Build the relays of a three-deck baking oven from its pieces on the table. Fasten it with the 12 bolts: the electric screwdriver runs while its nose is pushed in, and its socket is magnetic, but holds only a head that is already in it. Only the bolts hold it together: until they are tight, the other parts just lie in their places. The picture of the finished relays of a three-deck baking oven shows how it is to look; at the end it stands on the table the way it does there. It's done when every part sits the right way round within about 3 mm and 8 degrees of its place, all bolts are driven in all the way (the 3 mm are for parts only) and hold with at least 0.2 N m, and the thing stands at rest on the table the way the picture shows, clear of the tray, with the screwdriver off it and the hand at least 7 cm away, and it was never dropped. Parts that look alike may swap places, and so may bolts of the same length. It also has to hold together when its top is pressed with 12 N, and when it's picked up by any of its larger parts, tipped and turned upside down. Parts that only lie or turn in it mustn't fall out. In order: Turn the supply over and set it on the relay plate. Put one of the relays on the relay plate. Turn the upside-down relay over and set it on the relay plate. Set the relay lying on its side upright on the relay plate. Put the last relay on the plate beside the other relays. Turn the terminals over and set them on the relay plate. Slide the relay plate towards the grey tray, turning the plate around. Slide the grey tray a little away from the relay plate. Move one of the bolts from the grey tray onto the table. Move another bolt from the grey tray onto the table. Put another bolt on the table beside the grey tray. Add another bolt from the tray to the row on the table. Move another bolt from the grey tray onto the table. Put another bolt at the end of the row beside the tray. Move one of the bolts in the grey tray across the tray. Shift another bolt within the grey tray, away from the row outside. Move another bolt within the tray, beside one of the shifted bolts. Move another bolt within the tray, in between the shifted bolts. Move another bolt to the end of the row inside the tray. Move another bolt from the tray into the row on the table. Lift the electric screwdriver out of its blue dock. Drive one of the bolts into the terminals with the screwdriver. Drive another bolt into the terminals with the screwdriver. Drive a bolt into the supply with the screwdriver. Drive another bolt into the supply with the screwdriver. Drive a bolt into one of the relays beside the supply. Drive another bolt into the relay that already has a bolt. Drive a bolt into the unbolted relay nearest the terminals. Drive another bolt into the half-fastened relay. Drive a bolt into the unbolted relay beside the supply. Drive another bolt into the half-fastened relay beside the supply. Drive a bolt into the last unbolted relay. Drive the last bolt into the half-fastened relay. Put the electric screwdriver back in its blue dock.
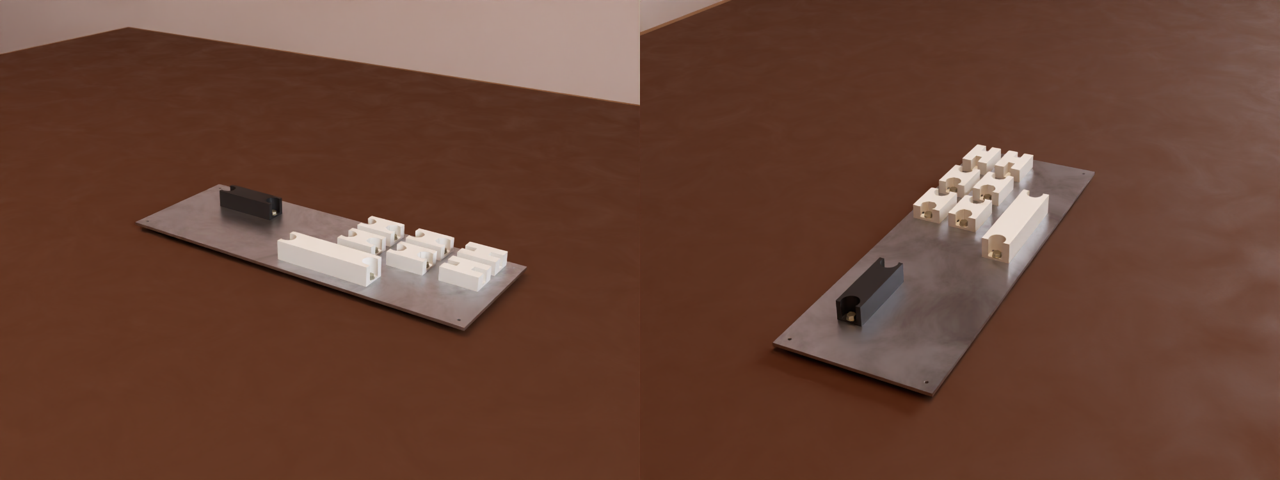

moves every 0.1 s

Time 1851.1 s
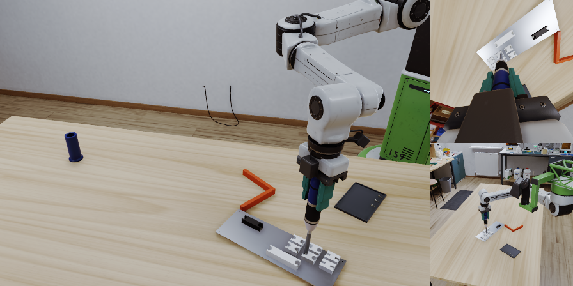C532 R554636406500600499449501586033e552570492

hold
hold
hold
hold
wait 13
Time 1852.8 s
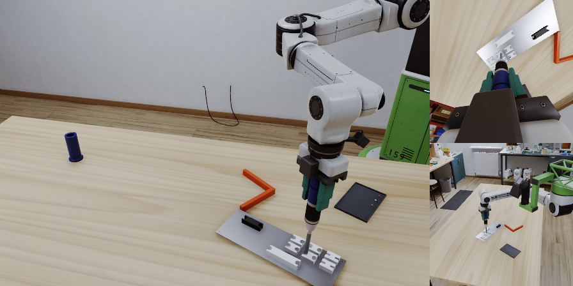C532 R554636406500600499449501586033e552570492

hold
hold
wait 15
R500499500
R500500501
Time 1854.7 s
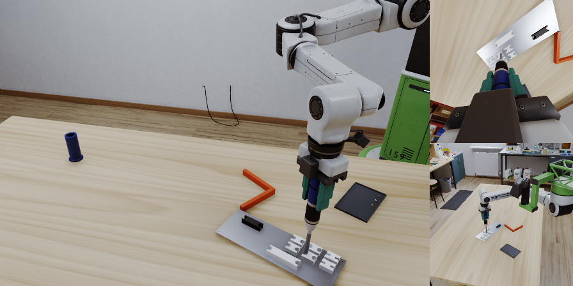C532 R554636406500600499449501586033e552571492

R500501501
R500501501
R500501501
R500502501
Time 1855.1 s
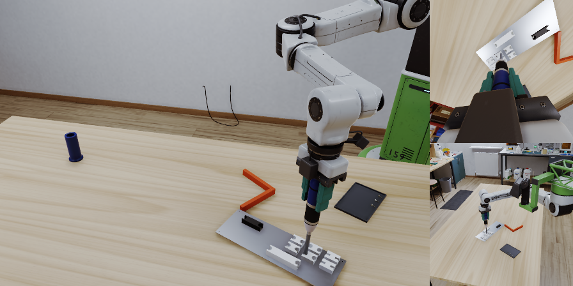C532 R554637406500600499449501586033e552571493

R500503500
R500505500
R500506500
R500506500
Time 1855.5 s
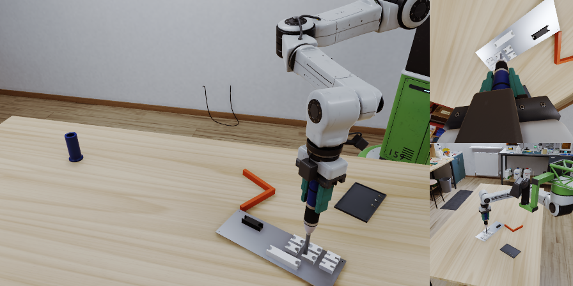C532 R554638406500600499449500586033e552572492

R500506500
R500504500
hold
R501504500
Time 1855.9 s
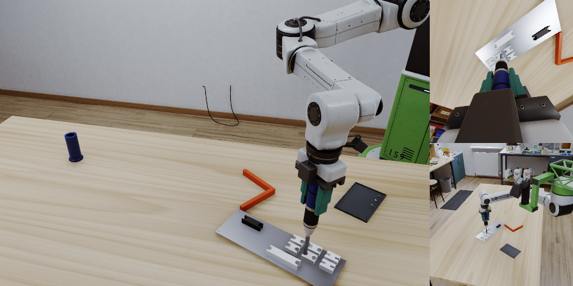C532 R554639406500600499449500586033e552573492

hold
hold
hold
hold
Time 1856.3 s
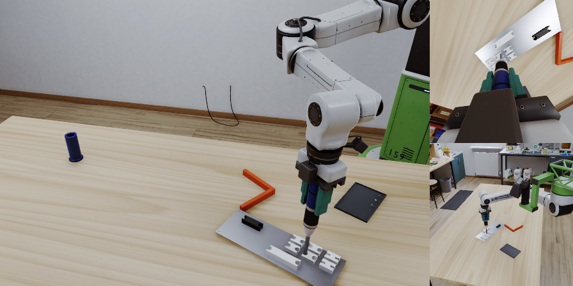C532 R554640406499600499449500586033e552573492

hold
R500503500
hold
R500503500
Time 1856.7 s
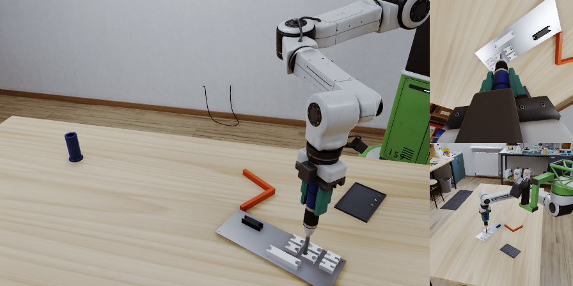C532 R554640406500600499449500586033e552573492

hold
hold
R500503500
hold
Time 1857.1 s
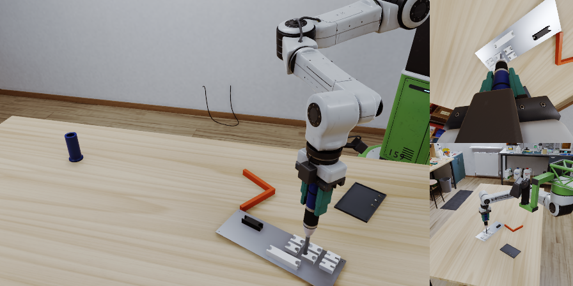C532 R554640406500600499449500586033e552573492

hold
R501503500
hold
hold
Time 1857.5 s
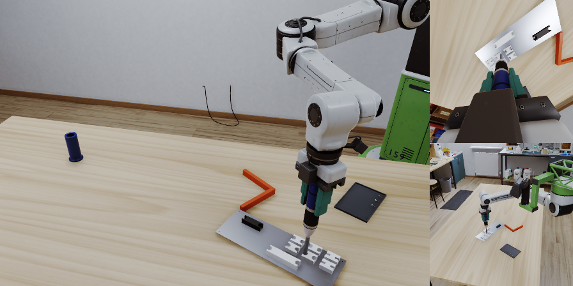C532 R554640406499600499449500586033e552573492

hold
R500503501
hold
R500503500
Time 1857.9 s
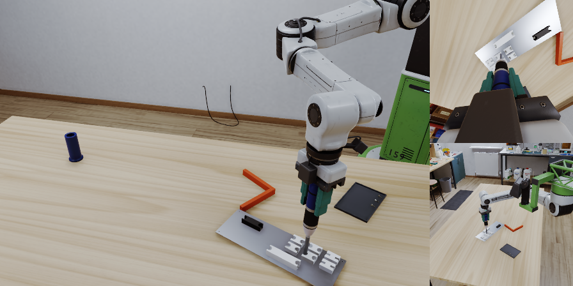C532 R554640406499600499449501586033e552573492

hold
R501503500
hold
hold
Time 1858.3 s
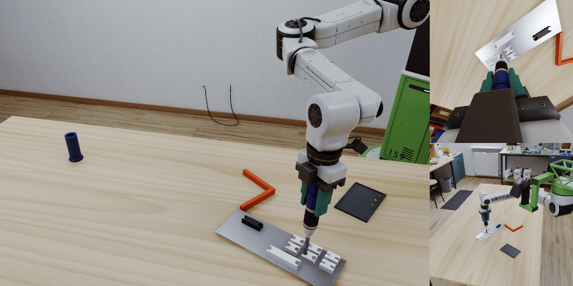C532 R554640406499600499448500586033e552573492

hold
hold
R500504500
hold
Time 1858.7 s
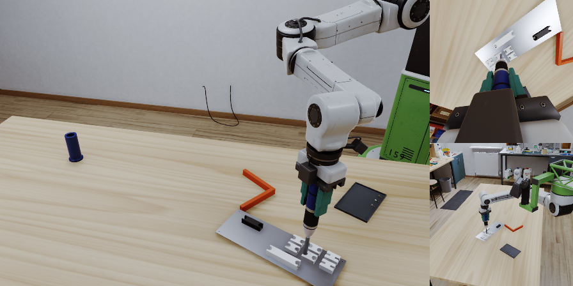C532 R554640406499600499449500586033e552573492

hold
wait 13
R499503501499500499500
R497502503498500498500
R495502504497500496500
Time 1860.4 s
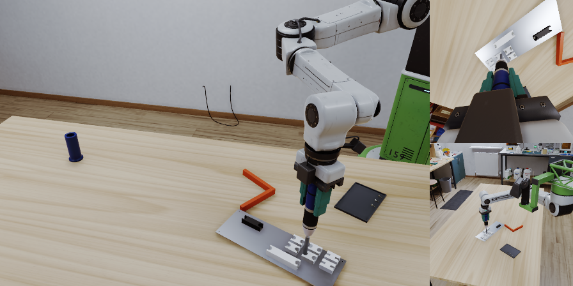C532 R554640406501600498449502586033e552574493

R492501506496500494500
R490501508494500492500
R488501510493500491500
R487502511493500490500e494509523
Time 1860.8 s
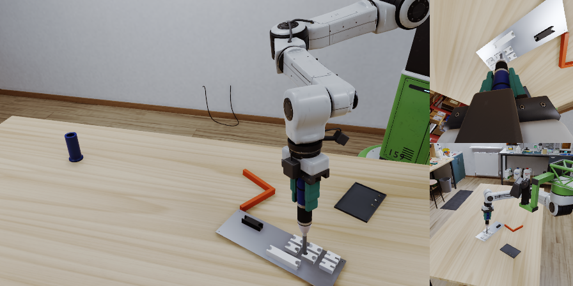C532 R549640410512599490450515585033e550577501

R487504511493501490500
R487505511493501490500
R487506510493500490500
R487507510493499490500
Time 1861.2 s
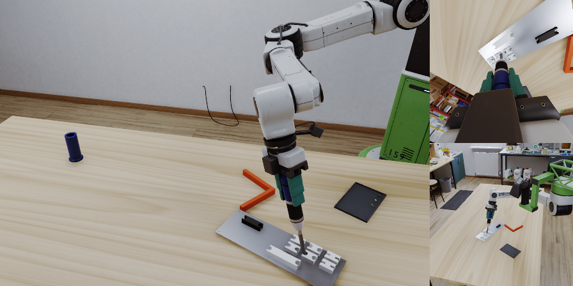C532 R544642414527594479454532583033e548582510

R488507509493500491500
R490506508495500492500
R492503506496500494500
R494499505497500496500
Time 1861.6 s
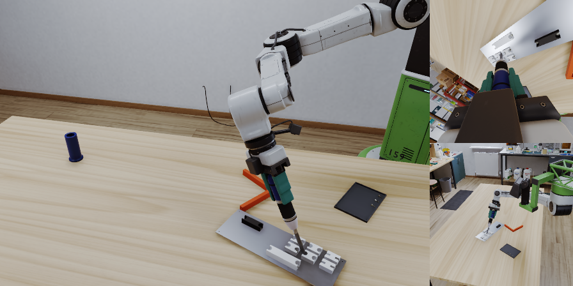C532 R539644417538588471458544579033e549587514

R496494505e498497504
R499489507499500498500
R503487513498500496500
R509489521496501494500
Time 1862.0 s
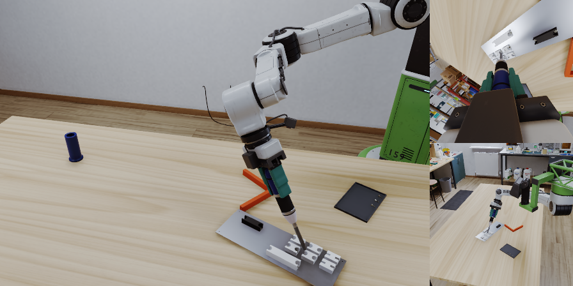C532 R539641420541585468460548578033e548587518

R514492529495503492500e500513542
R520496537493503490500
R524499542492503488500e512525556
R527504544492503487500
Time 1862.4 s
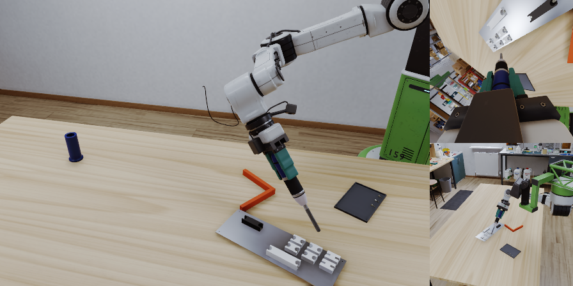C532 R547639435550576459471560575033e550595539

R527508544493503488500
R529512543493503488500e529532550
R530512542493503487500
R531514541492503487500
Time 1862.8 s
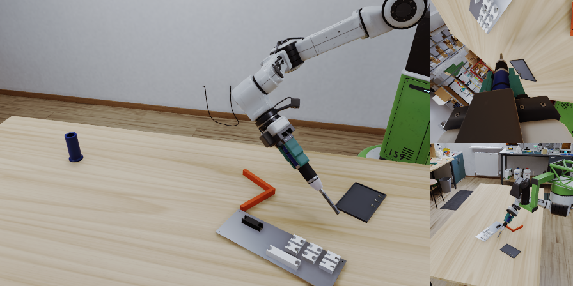C532 R559644453560562449486571569033e563608560

R531516540493502488500e541529540
R530519539493502488500
R529522537493502488500
R527525534493501489500e541520523
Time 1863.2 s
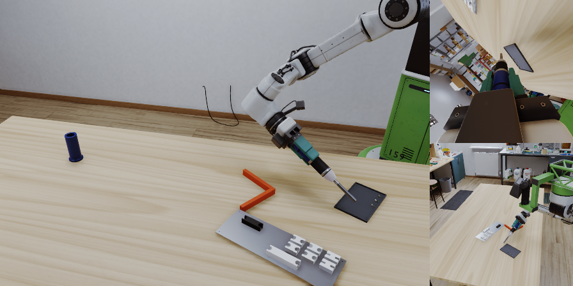C532 R571652469566545440501579561033e581620575

R524527530494501490500
R519525523496501491500
R516522517497500493500
R510517509498500496500
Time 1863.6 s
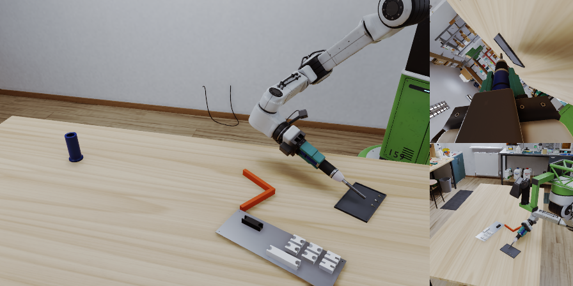C532 R580662479570532436512583555033e594626580

R505513504
R502508502
R501504501
R500501500
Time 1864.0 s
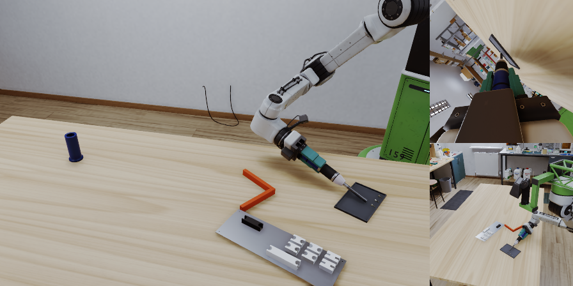C532 R581666480570532436513583555033e596627580

hold
hold
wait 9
R500499500499500499500
hold
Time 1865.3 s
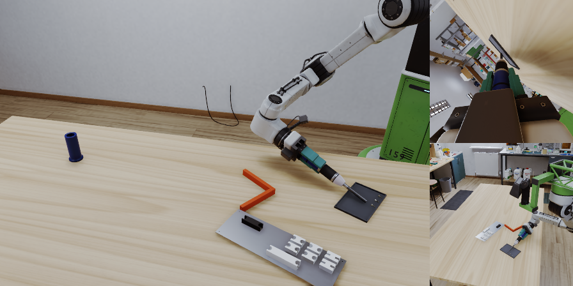C532 R581666480570531436513583554033e596627580

hold
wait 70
R501499500
R502500499
R502501498
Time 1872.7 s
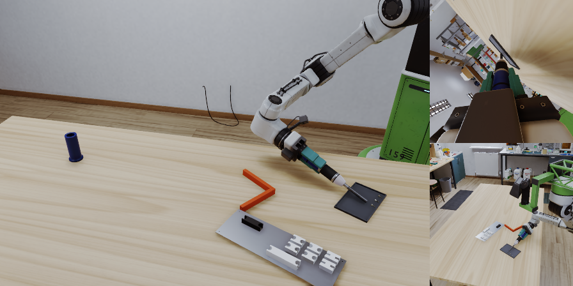C532 R581667480570531436513583554033e596627580

R503501497
R504501496
R504501496
R503500497
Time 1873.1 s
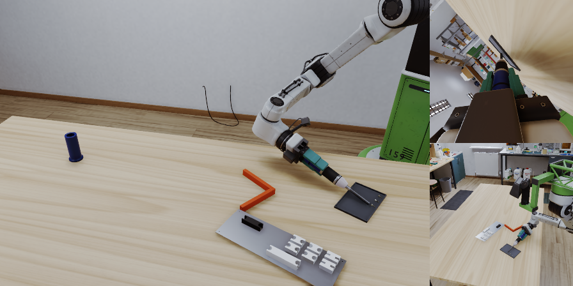C532 R583667478571530436513583554033e596628579

R503500498
R503500498
R502500499
R502500499
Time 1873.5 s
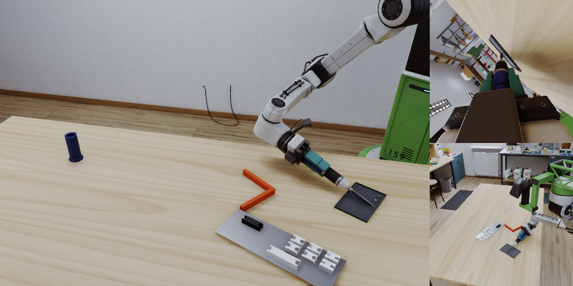C532 R584668478571530436514583554033e597629578

R502499499
R502499498
hold
R501500499
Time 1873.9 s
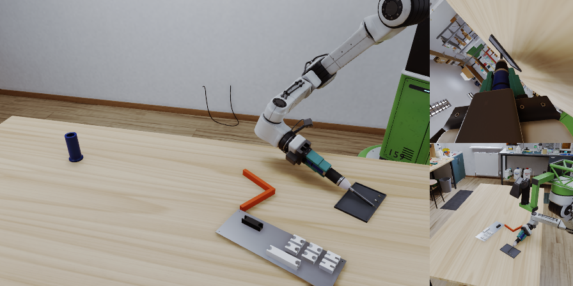C532 R584668477571530436513583554033e597629578

hold
hold
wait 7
R499499501
R498497501
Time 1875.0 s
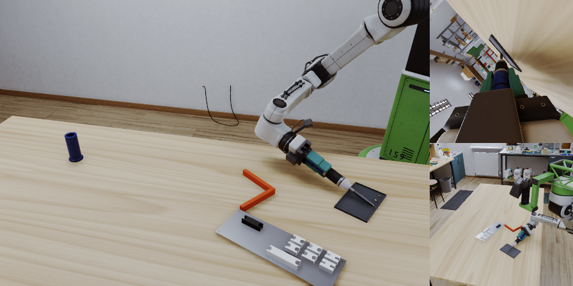C532 R584668477571530436514583554033e597629578

R497495501
R496493500
R494493497
R493494495
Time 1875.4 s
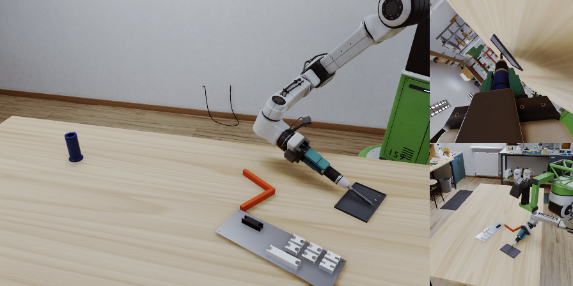C532 R583666477570531436513583554033e595628578

R493495495
R496497497
hold
hold
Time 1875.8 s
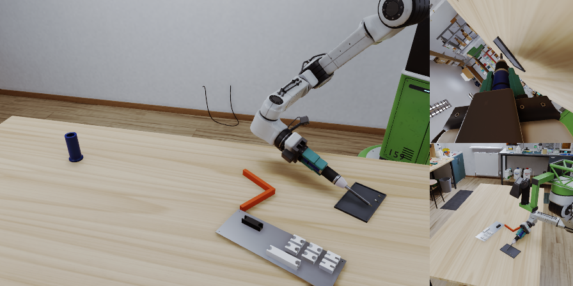C532 R581665475571531436513583554033e594628577

R500499500
hold
hold
hold
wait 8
